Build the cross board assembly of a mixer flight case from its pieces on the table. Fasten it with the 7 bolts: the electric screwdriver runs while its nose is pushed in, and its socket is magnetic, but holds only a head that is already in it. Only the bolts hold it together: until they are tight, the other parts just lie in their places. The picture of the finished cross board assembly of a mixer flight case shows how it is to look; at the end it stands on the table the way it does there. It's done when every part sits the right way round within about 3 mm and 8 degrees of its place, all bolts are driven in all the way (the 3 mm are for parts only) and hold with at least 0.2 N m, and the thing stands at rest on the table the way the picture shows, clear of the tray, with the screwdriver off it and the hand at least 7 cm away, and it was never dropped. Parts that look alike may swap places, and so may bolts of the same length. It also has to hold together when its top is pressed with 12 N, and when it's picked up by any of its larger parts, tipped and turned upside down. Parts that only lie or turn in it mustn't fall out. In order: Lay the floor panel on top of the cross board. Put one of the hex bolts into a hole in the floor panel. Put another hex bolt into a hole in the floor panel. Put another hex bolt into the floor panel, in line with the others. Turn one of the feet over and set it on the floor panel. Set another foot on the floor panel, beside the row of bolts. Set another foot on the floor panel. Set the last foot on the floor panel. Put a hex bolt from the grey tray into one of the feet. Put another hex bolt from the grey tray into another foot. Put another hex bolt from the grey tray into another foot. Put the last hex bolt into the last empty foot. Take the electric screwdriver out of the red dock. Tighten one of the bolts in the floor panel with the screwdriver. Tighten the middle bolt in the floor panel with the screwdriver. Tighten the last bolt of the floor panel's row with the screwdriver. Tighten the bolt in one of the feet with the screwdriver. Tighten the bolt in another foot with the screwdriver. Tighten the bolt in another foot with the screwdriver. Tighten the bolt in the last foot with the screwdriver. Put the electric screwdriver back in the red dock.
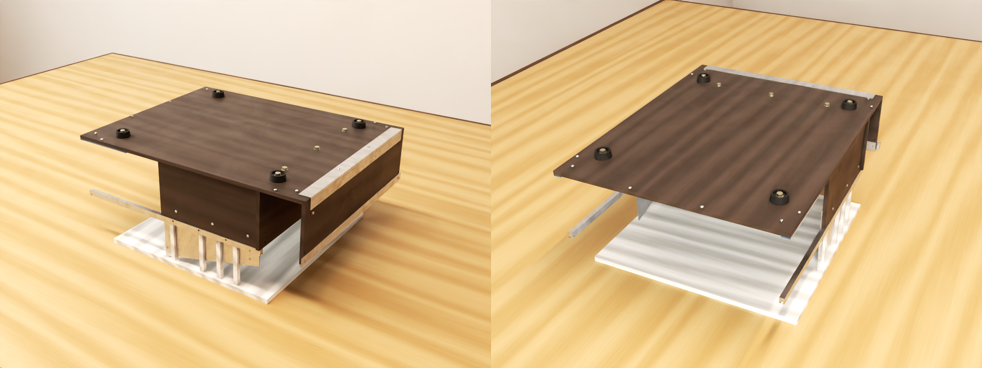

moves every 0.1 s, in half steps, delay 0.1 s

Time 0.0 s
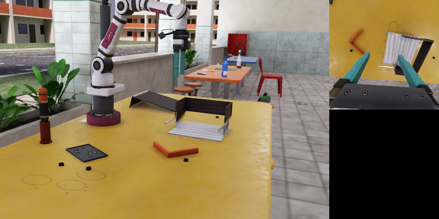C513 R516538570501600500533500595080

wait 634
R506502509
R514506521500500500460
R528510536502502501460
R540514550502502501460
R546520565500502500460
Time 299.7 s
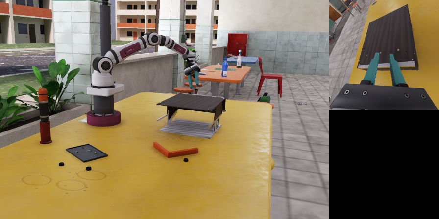C513 R541561641504556417422554533027

R521512516519514472500
R522512517519514472500
R524512515519514472500
R523512513521514473500
R524512511522514471500
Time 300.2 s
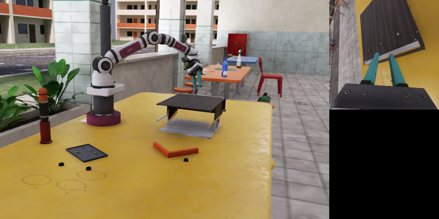C513 R547564646511569429447565554027

R523514513520516470500
R522516514519516472500
R524516515521516473500
R523516513521516473500
R524518511519516472500
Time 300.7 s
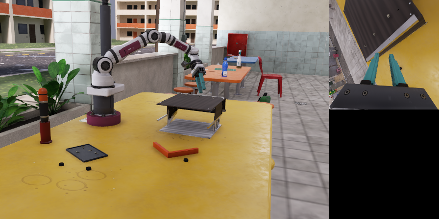C513 R553568649520577439474564572027

R524518511521516473500
R526518512521516473500
R526518512521516473500
R526520512519516475500
R528520513521516473500
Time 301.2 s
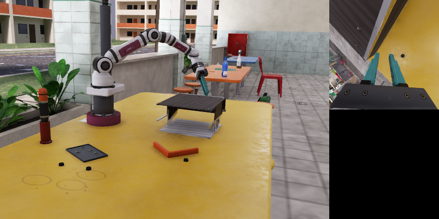C513 R560573652531581449501553585027

R529520515521516473500
R528522513521516473500
R526524512521516473500
R527522511522516474500
R527522511522516474500
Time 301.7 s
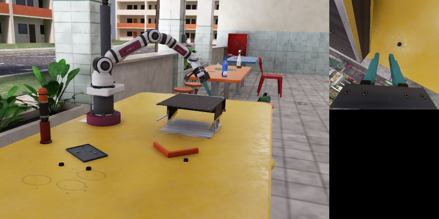C513 R567579655542580458524535591027

R529526512522516474500
R528530513522516474500
R527542511521516476500
R526554509520516477500
R520564507516512482500
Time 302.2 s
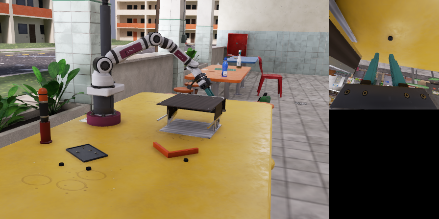C513 R574588658554577465544510589027

R512566504511506488500
R506552502
R503534500
R500518500
hold
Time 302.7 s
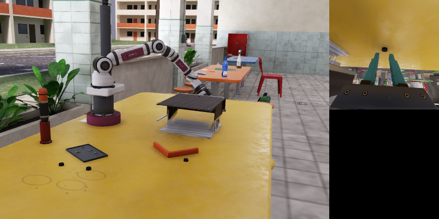C513 R577601659558575468548500588027

hold
hold
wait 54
R500504500
R500512500
R500516500
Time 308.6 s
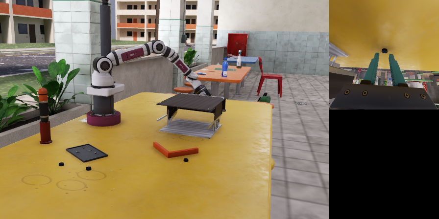C513 R576602659558575468548500588027

R500516500
R499510502
hold
hold
R500500500501500498484
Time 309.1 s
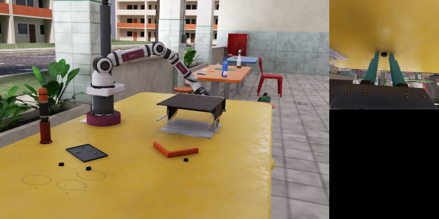C513 R576605659558575468548500588027

hold
R500500500500500500500
hold
R502498501
R502488501
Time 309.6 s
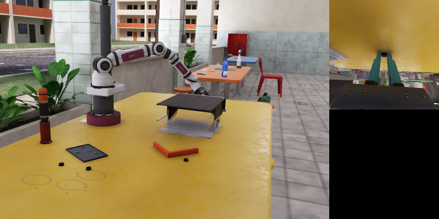C513 R576604659558575468548500588017

R498478503498496503493
R493474502491488506500
R489478502486480509500
R489486502480476513500
R489494502479474514500
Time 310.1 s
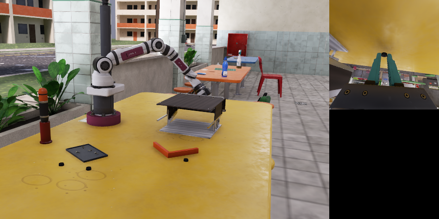C513 R575599660558576469535511593016

R489496502479474514500
R488496503479472514500
R489498504480472513500
R489500504482474514500
R488500506481474515500
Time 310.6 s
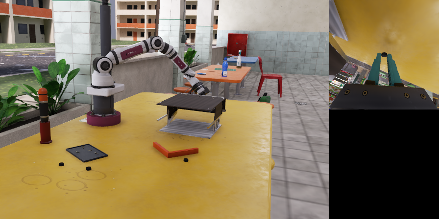C513 R572598661556577469511530595016

R488500506479474514500
R488500503479472514500
R488500503480472513500
R488500503480472513500
R488500503479474514500
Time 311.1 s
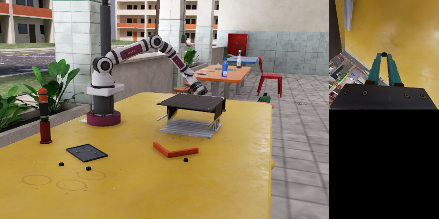C513 R568598662554578469480548585016

R488500503479474514500
R488500503479472514500
R488500503480472513500
R486502505480474513500
R486502505479474514500
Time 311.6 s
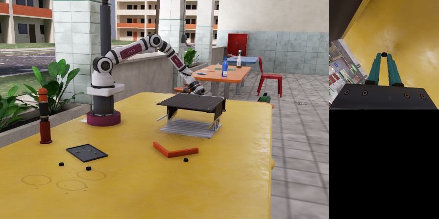C513 R565598663553578468456558568016

R486502505481472515500
R486500505481472515500
R486500505479472514500
R488500506480474513500
R489500504480474513500
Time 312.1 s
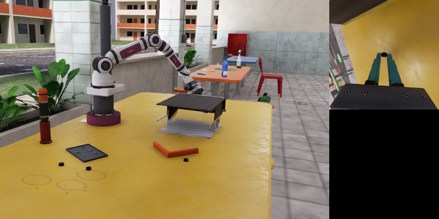C513 R561599664551579466432561540016

R489500504479472514500
R489498504479472514500
R489498504480472513500
R489500504480474513500
R489500504479474514500
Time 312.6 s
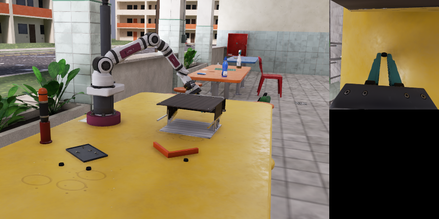C513 R558599665550579464418556509016

R489500502479472514500
R489500502480472513500
R488500503480472513500
R486500505479474514500
R485500504479474514500
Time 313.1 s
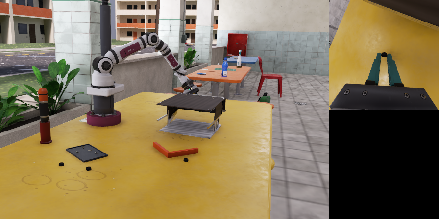C513 R555599666550578462413546480016

R486500505481472515500
R488500503482472514500
R488498503480472513500
R489498504479472514500
R489500504479474514500
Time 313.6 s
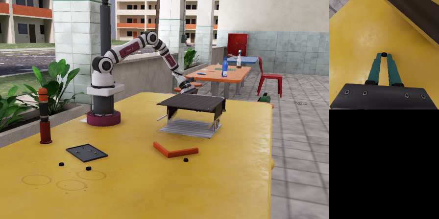C513 R552598667550577461418528450016

R488504506480474513500
R488506506480472513500
R489506504480474513500
R489512504483476512500
R490520503486480512500
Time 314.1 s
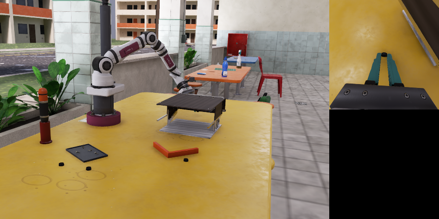C513 R549599669551576459431507428016

R493522502490486507500
R496520502
R497516500
R500512500
hold
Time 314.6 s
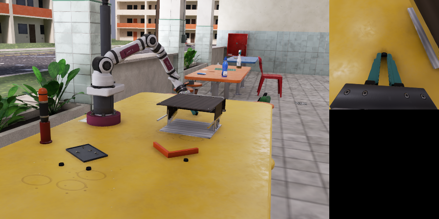C513 R547605669551575459437500422016

R501504498500498500515
R501504498502498501509
hold
hold
hold
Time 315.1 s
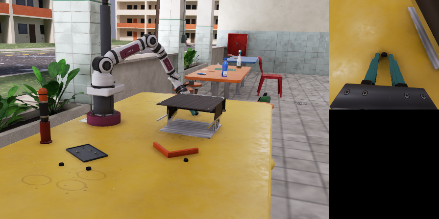C513 R547605669551576459438500422025

R501498498502500504500
R501498498506500509500
R501498498514502515500
R501500498517502521500
R502500497521500526500
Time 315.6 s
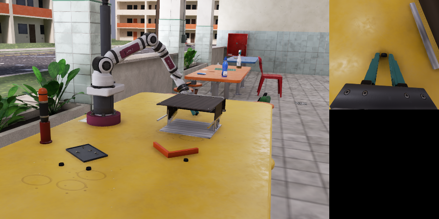C513 R547605668544582464437500422025

R503500500521500529500
R503502500523500530500
R501502498524500528500
R501502498524500528500
R501502498524500528500
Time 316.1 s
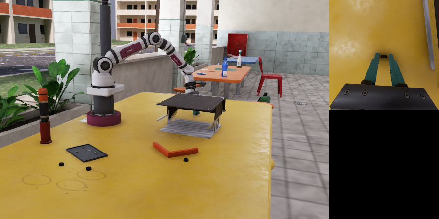C513 R548605668521596482437499422025

R501502498524500528500
R501500498524500528500
R503502500524500528500
R503502500522500527500
R502502501522498524500
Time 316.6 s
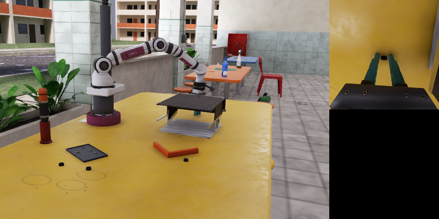C513 R549605668495600503437500422025

R500502500517498521500
R500504500512500514500
R500504500508502509500
hold
R500500500502500501500
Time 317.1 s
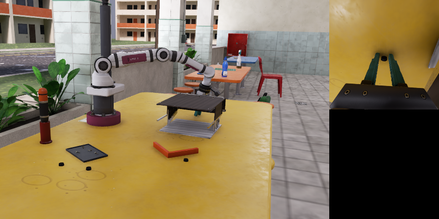C513 R549606668481597515437500422025

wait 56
R500500500500500500486
hold
hold
hold
hold
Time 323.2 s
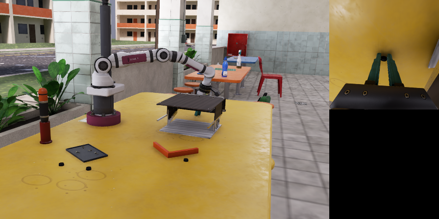C513 R549606668481597516437500422016

hold
R500494500500500500493
R498480499
R497462498497500500500
R498444493490502497500
R496434489483502492500
R492432487474504488500
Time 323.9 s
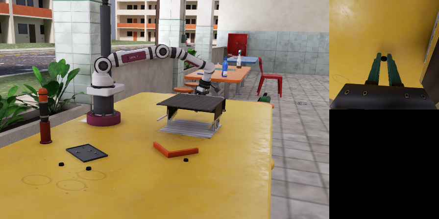C513 R549598667482598513437499422016

R492438484468506486500
R492448481467506485500
R490456480467506485500
R490460480466508482500
R487464480466508482500
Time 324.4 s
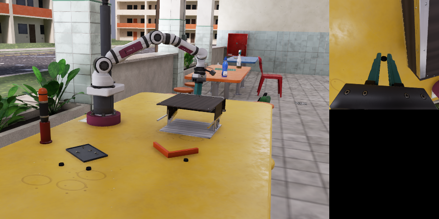C513 R546583663496599488432488427016

R485466481467506480500
R482466481467506480500
R481466478467506480500
R483468477469506479500
R483468477469506479500
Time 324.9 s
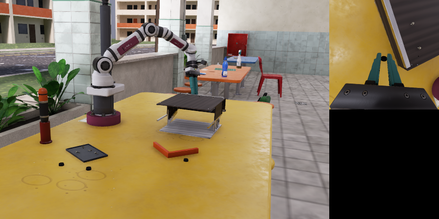C513 R542573657514589457424482437016

R481470478470506477500
R481470478470504477500
R480470477470504477500
R480470477470504477500
R480472477471504475500
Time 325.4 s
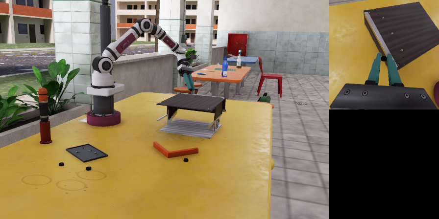C513 R537566652527573437419482444016

R480474477471506475500
R477476477471504475500
R477478477472504474500
R476482479474504475500
R476486479474504475500
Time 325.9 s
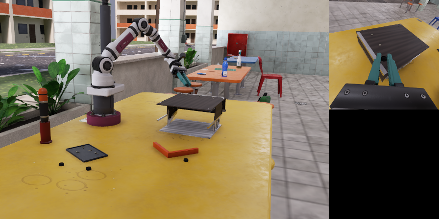C513 R532559645539546421414489451016

R477494477472502474500
R478504476474502475500
R483518479479502479500
R485534486485502484500
R490542493490500490500
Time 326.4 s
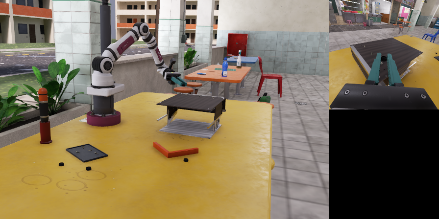C513 R526559640545517412411498454016

R494540498
R497528500
R500514500
hold
hold
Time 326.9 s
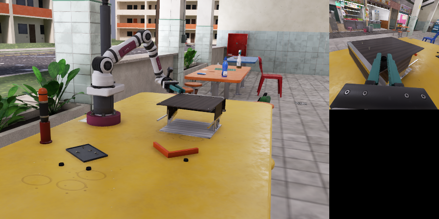C513 R524567639545511412411500454016

hold
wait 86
R500502500
R503506500501502498500
R504510498504504498500
R501510498
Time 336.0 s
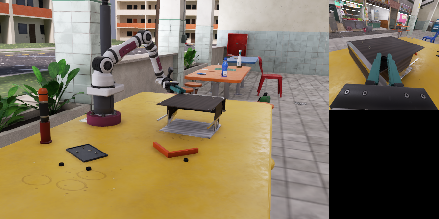C513 R525568639544512411411501455016

R500506500
R500504500
R500504500
hold
hold
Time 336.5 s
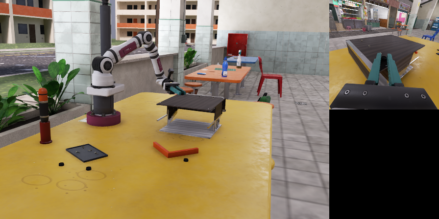C513 R525569638544513411410501456016

hold
hold
hold
hold
hold
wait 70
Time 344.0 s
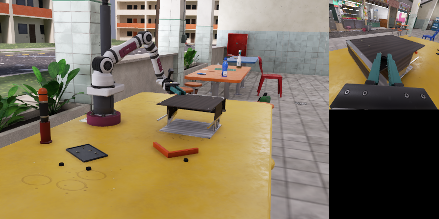C513 R525569638544513411410501456016

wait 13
R500500500500500500515
R500500500500500500508
hold
hold
R500494500
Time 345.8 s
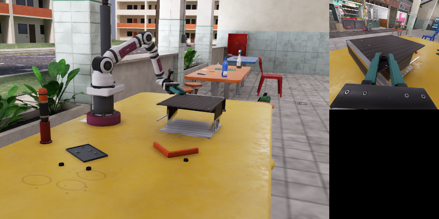C513 R525569638544513411410501456024

R498480499
R500466490502502501500
R505456471506504505500
R507456448511508508503
R507470422514510511500
